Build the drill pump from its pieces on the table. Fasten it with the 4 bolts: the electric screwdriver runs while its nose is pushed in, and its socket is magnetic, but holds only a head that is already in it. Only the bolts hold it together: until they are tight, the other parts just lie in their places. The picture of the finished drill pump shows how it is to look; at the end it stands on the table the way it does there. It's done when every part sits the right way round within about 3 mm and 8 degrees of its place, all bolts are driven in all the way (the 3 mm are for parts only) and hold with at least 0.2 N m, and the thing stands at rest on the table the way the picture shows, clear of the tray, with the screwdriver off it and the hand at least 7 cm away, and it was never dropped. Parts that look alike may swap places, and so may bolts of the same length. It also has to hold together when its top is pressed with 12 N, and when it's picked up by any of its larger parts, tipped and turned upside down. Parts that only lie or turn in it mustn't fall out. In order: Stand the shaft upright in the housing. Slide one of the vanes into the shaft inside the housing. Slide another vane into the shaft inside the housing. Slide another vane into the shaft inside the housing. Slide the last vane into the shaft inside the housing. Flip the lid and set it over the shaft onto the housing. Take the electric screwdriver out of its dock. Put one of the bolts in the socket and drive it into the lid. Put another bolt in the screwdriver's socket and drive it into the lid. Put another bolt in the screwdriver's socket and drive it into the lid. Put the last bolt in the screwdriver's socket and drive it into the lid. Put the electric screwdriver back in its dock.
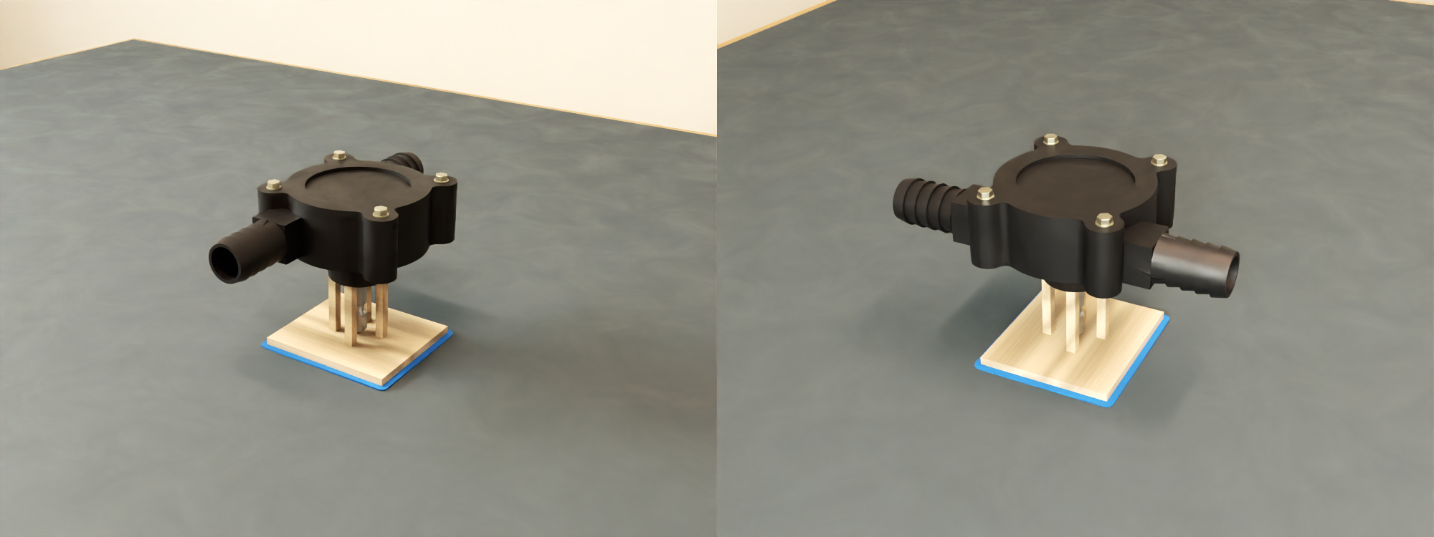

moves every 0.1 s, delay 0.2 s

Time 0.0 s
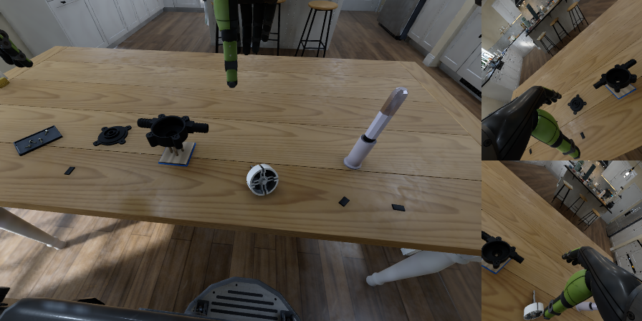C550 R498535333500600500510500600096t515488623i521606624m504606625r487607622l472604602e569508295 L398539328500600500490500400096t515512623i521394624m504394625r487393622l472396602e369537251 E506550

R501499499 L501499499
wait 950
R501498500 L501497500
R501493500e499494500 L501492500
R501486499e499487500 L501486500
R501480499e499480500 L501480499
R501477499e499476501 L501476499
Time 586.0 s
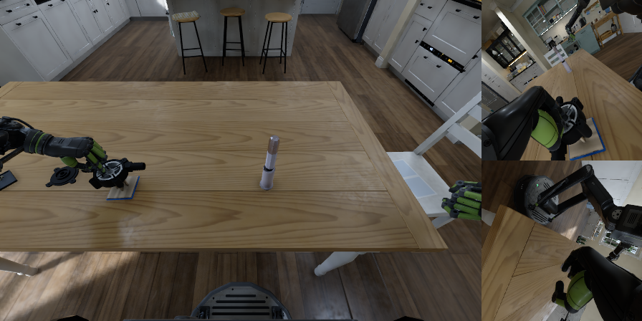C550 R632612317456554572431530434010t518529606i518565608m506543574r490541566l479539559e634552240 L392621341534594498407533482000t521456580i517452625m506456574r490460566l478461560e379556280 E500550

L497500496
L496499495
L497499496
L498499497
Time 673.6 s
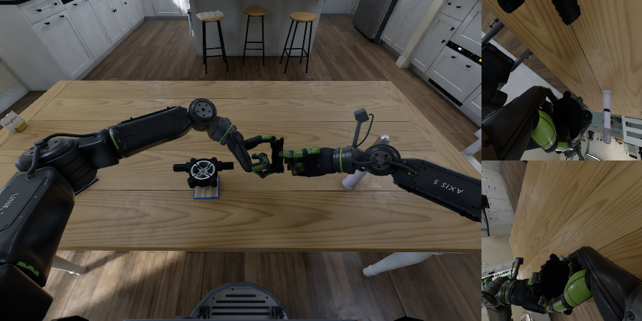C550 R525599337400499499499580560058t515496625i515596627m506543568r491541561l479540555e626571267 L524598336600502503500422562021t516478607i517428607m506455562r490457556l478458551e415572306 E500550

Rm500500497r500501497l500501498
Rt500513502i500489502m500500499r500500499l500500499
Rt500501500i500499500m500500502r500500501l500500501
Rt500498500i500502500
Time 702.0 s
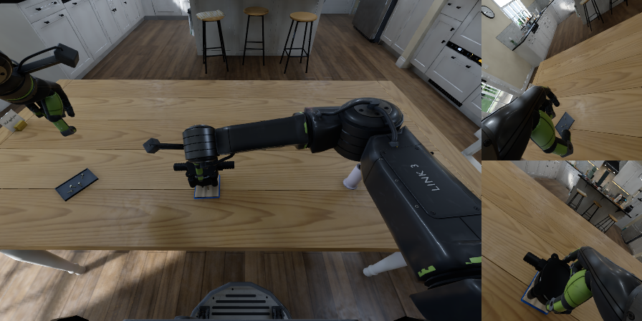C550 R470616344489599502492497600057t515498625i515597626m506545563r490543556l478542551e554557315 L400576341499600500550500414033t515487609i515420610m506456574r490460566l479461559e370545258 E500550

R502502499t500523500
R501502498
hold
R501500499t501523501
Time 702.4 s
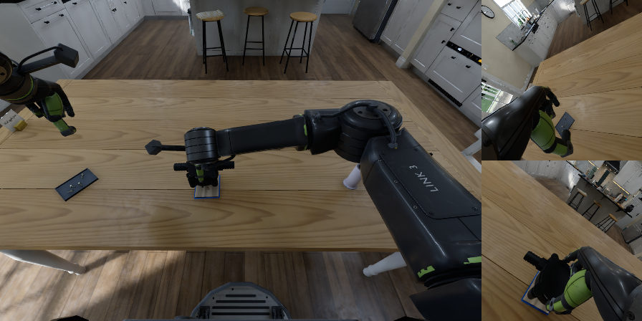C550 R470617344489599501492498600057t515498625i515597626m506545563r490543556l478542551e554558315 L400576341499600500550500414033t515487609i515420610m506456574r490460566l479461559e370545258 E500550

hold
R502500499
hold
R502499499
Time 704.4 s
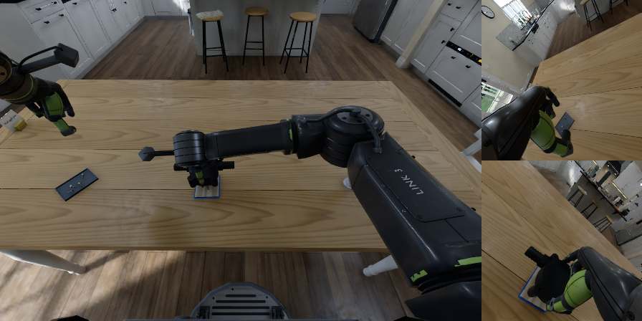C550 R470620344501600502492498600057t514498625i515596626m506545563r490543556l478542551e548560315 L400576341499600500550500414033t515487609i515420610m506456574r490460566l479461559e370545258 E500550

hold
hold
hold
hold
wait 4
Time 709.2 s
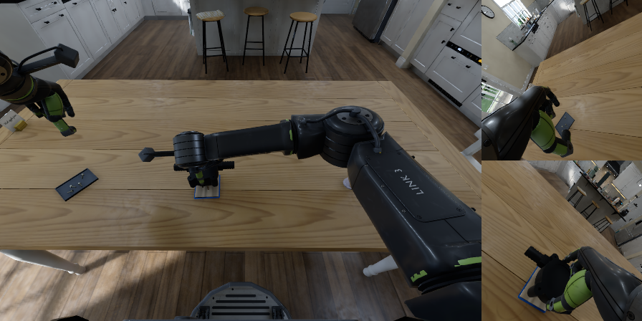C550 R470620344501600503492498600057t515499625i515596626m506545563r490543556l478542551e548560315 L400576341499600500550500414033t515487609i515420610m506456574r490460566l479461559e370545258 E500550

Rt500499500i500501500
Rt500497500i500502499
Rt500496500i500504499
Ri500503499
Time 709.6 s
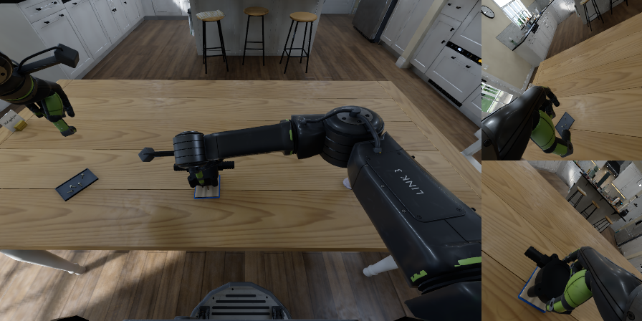C550 R470620344501600503492498600061t514496624i515598626m506545563r490543556l478542551e548560315 L400576341499600500550500414033t515487609i515420610m506456574r490460566l479461559e370545258 E500550

Rt500496499m500500501r500499501l500500501
Rm500499505r500499502l500499502
Ri500501500m500499506r501497506l501497505
Rt501499500i500501500m500500506r500498508l501498506
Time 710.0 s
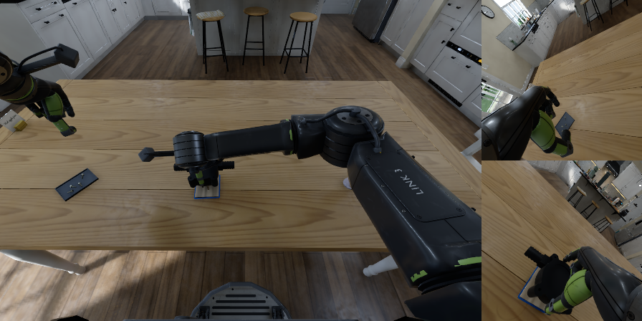C550 R470620344501600503492498600066t514492624i515601625m506544564r490543556l478541552e548560315 L400576341499600500550500414033t515487609i515420610m506456574r490460566l479461559e370545258 E500550

Ri500501500m500500506r500498507l500499505
Rm500500505r500500504l500500504
Rr500500502
Rt500497499i500503499m500500502
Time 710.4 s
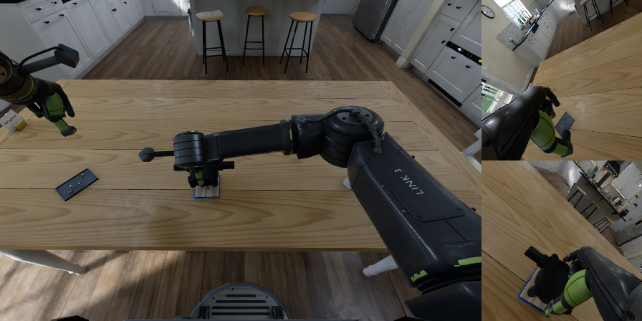C550 R470620344501600503492498600067t515491624i515602625m506544572r490540565l479539558e548560315 L400576341499600500550500414033t515487609i515420610m506456574r490460566l479461559e370545258 E500550

Rr500500501
hold
hold
hold
hold
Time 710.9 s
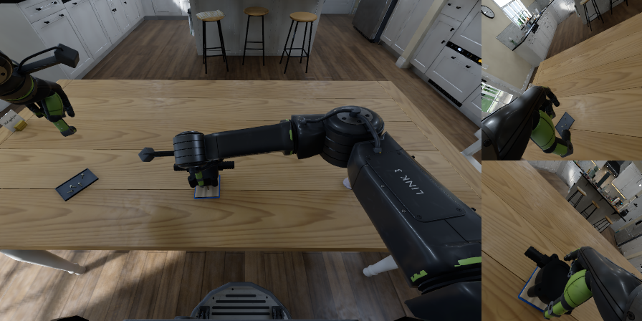C550 R470620344501600503492498600072t515488623i515605624m506544574r490540566l479539559e548560315 L400576341499600500550500414033t515487609i515420610m506456574r490460566l479461559e370545258 E500550

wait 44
R500495499
R500490499
R500484499
R501481499
R502481499
R502485500
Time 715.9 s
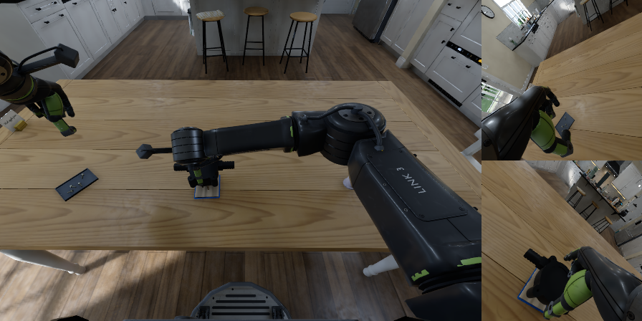C550 R470615344501600503492498600072t515488623i515605624m506544574r490540566l479539559e548557315 L400576341499600500550500414033t515487609i515420610m506456574r490460566l479461559e370545258 E500550

R502490500
hold
hold
hold
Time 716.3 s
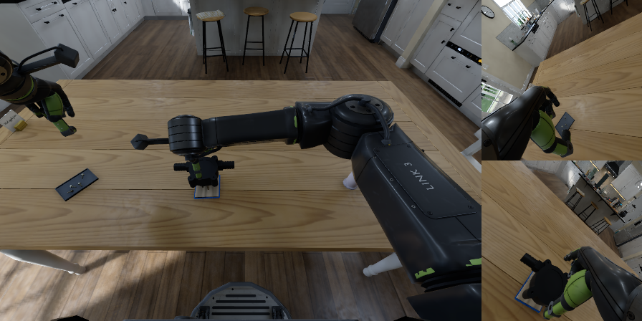C550 R470610344501600503492497600072t515488623i515605624m506544574r490540566l479539559e549555315 L400576341499600500550500414033t515487609i515420610m506456574r490460566l479461559e370545258 E500550

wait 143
Ri501500500m500500503r500500501
Ri503501500m499503519r500498512l500499504
Ri505501500m498523541r499509538l500500524
Ri505502500m498546544r498538552l497522545
Rm499558529r498564540l492556540
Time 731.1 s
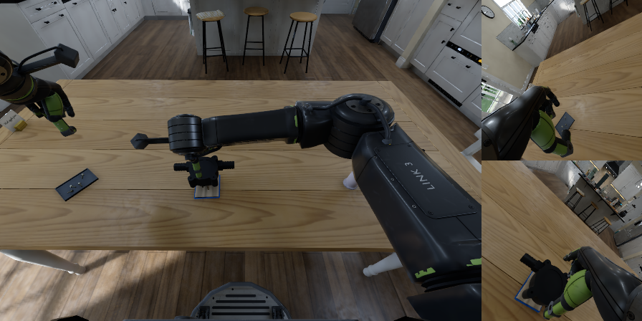C550 R470610344501600503492498600071t515488623i517605624m506544587r490538574l479538562e549555315 L400576341499600500550500414033t515487609i515420610m506456574r490460566l479461559e370545258 E500550

Rm500536510r499556517l492560519
Rm500519501r500527502l496539499
Rm500507500r500511498l500515495
Rl500507496
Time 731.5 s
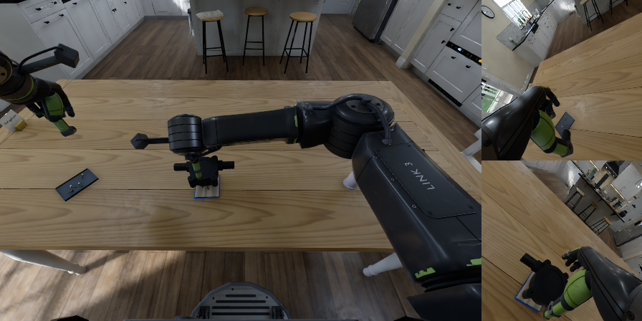C550 R470610344501600503492498600096t515488623i521606624m504600625r488600623l472593607e549555315 L400576341499600500550500414033t515487609i515420610m506456574r490460566l479461559e370545258 E500550

Rl500505497
Rr500502500
Rl501500500
hold
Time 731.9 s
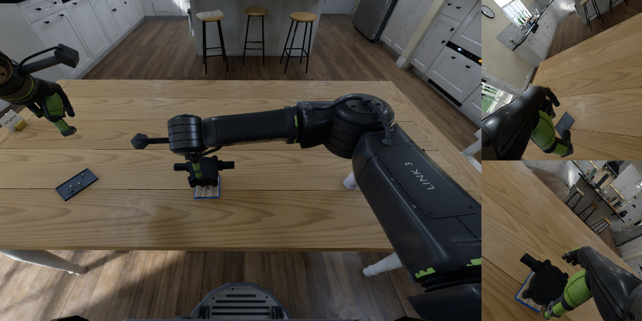C550 R470610344501600503492498600096t515488623i521606624m504606626r488606621l472603602e549555315 L400576341499600500550500414033t515487609i515420610m506456574r490460566l479461559e370545258 E500550

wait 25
R501495499
R502486499
R503474499
R507462499501501500500e505484500
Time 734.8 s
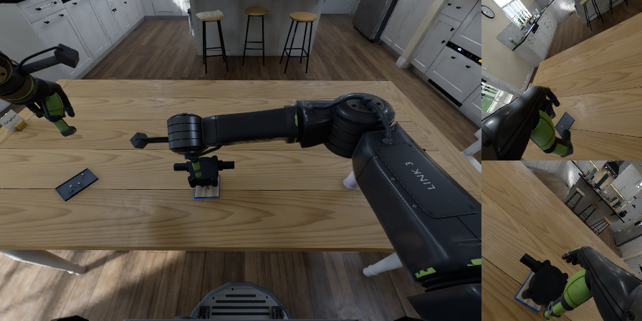C550 R470608344501600502492498600096t515488623i521606624m504606626r488607622l473603603e549553315 L400576341499600500550500414033t515487609i515420610m506456574r490460566l479461559e370545258 E500550

R511454499502501501500
R514451499503501501500
R517450500503502501500
R520452501503502502500
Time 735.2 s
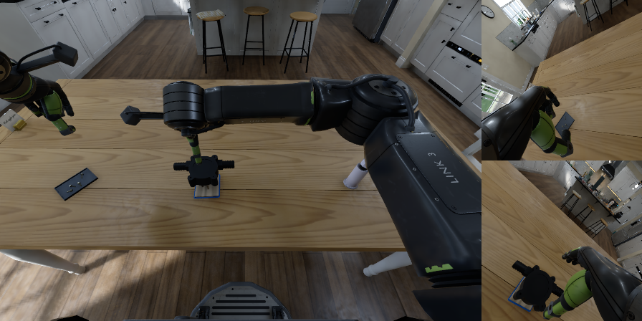C550 R474589344500600506493494600096t515488623i521606624m504606626r488607622l473603603e554544315 L400575341499600500550500414033t515487609i515420610m506456574r490460566l479461559e370545258 E500550

R524453502503502502500
R527454500504502502500
R529455497504502503500
R533459496504502503500e529486493
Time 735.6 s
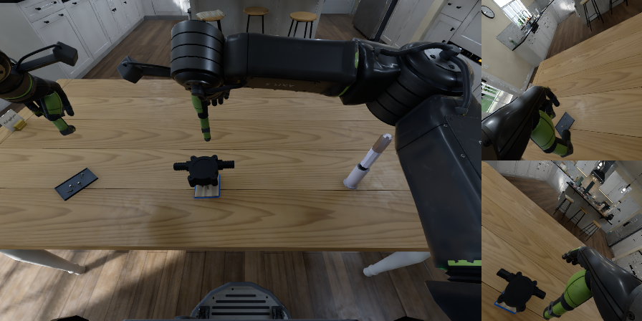C550 R483568345497599511497489599096t515488623i521606624m504606626r488607622l473603603e563533313 L400575341499600500550500414033t515487609i515420610m506456574r490460566l479461559e370545258 E500550

R536461496505502504500
R539461497506502504500
R540463497505502505500
R542464495506502506500
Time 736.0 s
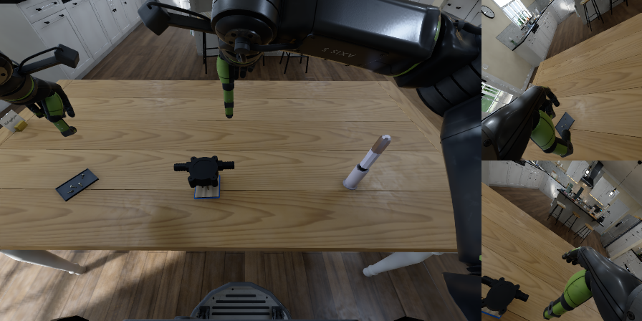C550 R498552344492598519501481598096t515488623i521606624m504606626r488607622l473603603e577528309 L400576341499600500550500414033t515487609i515420610m506456574r490460566l479461559e370545258 E500550

R543467493507502506500
R545471492507503507500
R547476490507503509500
R549481489508502510500
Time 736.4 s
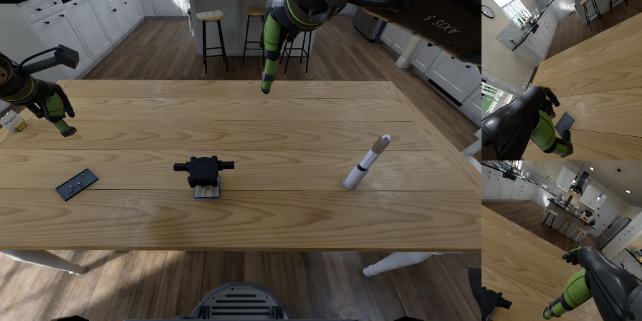C550 R516537343483594529506472596096t515488623i521606624m504606626r488607622l473603603e595527300 L400576342499600500550500414033t515487609i515420610m506456574r490460566l479461559e370545258 E500550

R551486488508502510500
R552491487508502511500
R551496486508502512500
R551501485508502514500
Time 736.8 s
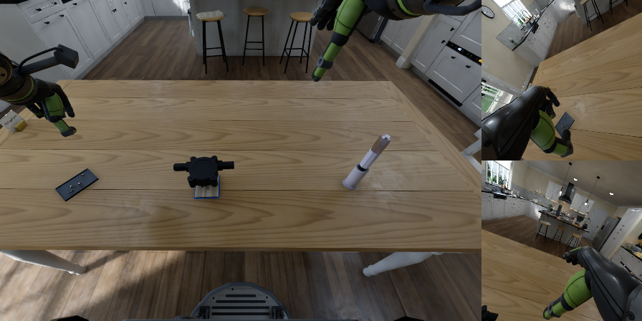C550 R537531339470586541514462591096t515488623i521606624m504606626r488607622l473603603e616535285 L400576342499600500550500414033t515487609i515420610m506456574r490460566l479461559e370546258 E500550

R551505485508502515500
R552510486508502515500
R551516486508502515500
R548521487507502515500
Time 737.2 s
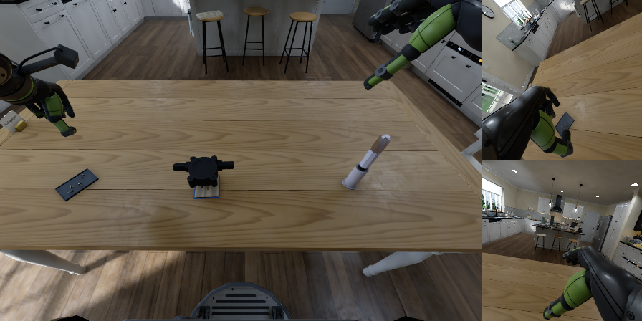C550 R559533333454572552526456586096t515488623i521606624m504606626r488607622l473603603e632548254 L399576342499600500550500414033t515487609i515420610m506456574r490460566l479461559e369546258 E500550

R545524487507502516500
R543526487506502516500e486499425
R540527488505501515500
R534526491504501513500
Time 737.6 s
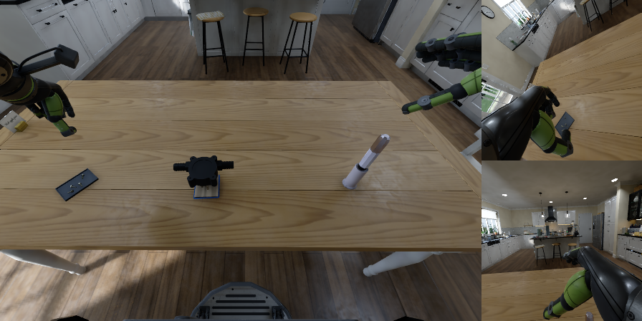C550 R578543329441554559539455580096t515488623i521606624m504606626r488607622l473603603e631548215 L399575342499600500550501414033t515487609i515420610m506456574r490460566l479461559e369545259 E500550

R530525493504501512500
R529529494503501512500e491473485
R531534494503502513500e495475496
R530539494502502514500
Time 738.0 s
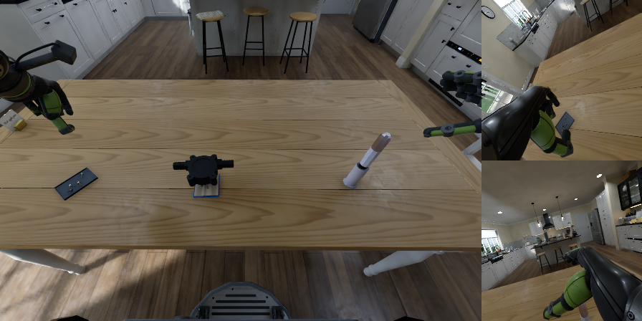C550 R592555325433539563549459577096t515488623i521606624m504606626r488607622l473603603e626541203 L400576342499600500550500414033t515487609i515420610m506456574r490460566l479461559e369545259 E500550

R529544497501502514500
R526546500501501514500
R524548501500502515500
R522548504499502515500
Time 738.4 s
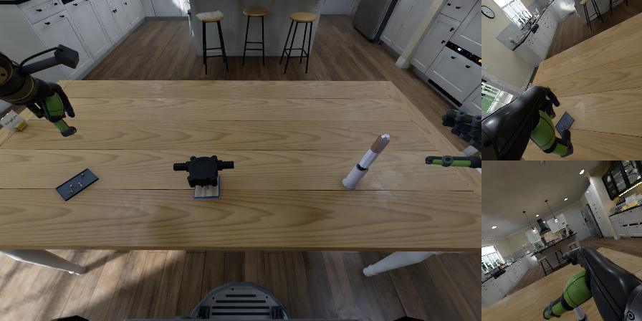C550 R604573324428522565558469575096t515488623i521606624m504606626r488607622l473603603e628539208 L399576342499600500550500414033t515487609i515420610m506456574r490460566l479461559e369546259 E500550

R518550508498502514500
R512549514497503513500
R502546521496503513500
R492539527496503512500
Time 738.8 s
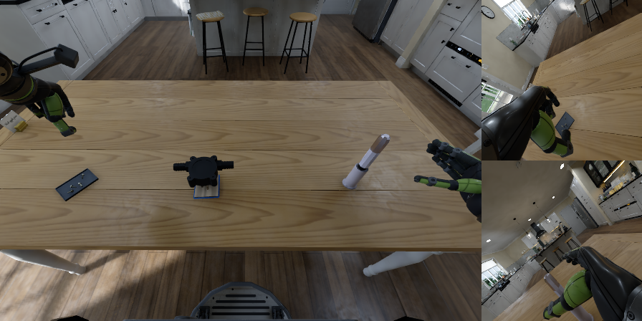C550 R612594327426508567566484574096t515488623i521606624m504606626r488607622l473603603e633547223 L399576342499600500550501414033t515487609i515420610m506456574r490460566l479461559e369546259 E500550

R484529530496503509500
R480517528497502506500
R482507520498502504500
R487501512
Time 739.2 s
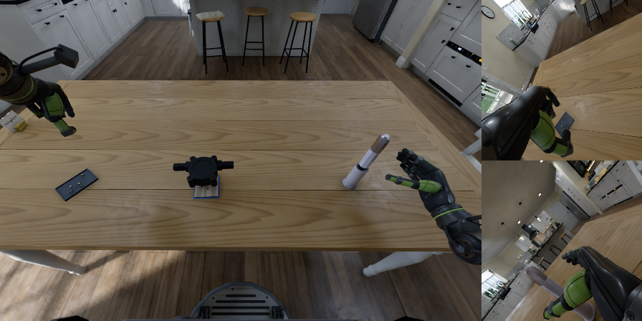C550 R607608339428501569569498572096t515488623i521606624m504606626r488607622l473603603e634556239 L399576342499600500550500414033t515487609i515420610m506456574r490460566l479461559e369545258 E500550

R493499505
hold
hold
hold
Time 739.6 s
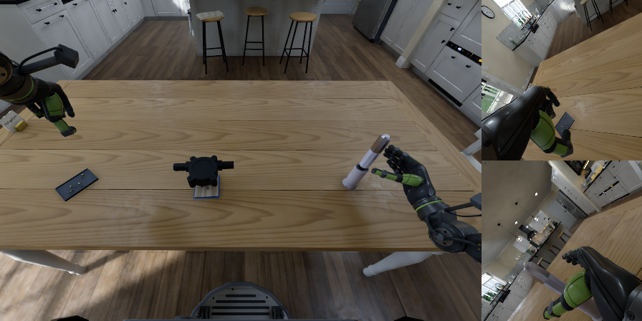C550 R603608342429500570570499571096t515488623i521606624m504606626r488607622l473603603e634557242 L399576342499600500550500414033t515487609i515420610m506456574r490460566l479461559e369545259 E500550

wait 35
R497499502
R490499507
R483498514
R479498518
R478499520499500501500
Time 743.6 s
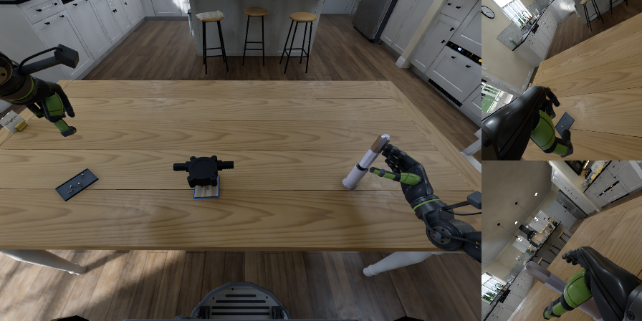C550 R600608345429500570570499571096t515488623i521606624m504606626r488607622l473603603e633559245 L399576342499600500550500414033t515487609i515420610m506456574r490460566l479461559e369545259 E500550

R479499519e496505521
R481499516500500500500
R484499513
R488500510
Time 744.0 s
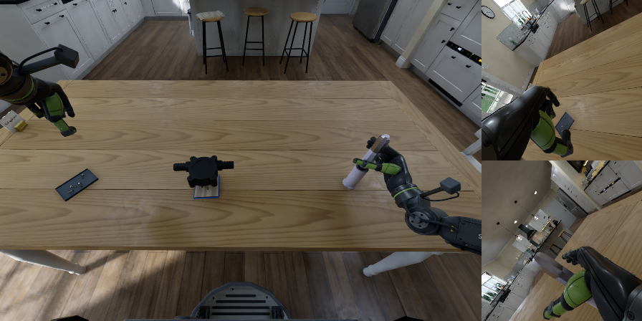C550 R591608353429500570570500571096t515488623i521606624m504606626r488607622l473603603e632561254 L399576342499600500550500414033t515487609i515420610m506456574r490460566l479461559e369546258 E500550

R490498509
R493497506
R497498502
hold
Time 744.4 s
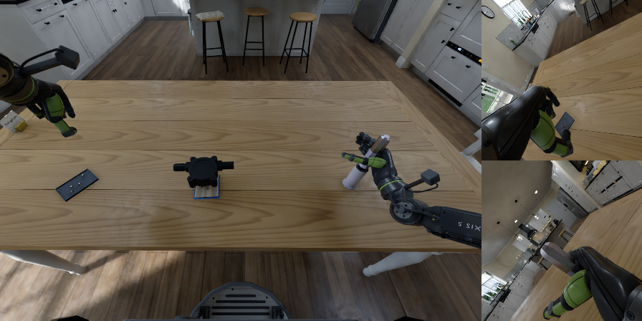C550 R586608358429500570570500571096t515488623i521606624m504606626r488607622l473603603e631563258 L399577342499600500550500414033t515487609i515420610m506456574r490460566l479461559e369546258 E500550

hold
hold
hold
Rt501503501i500491503m500498500
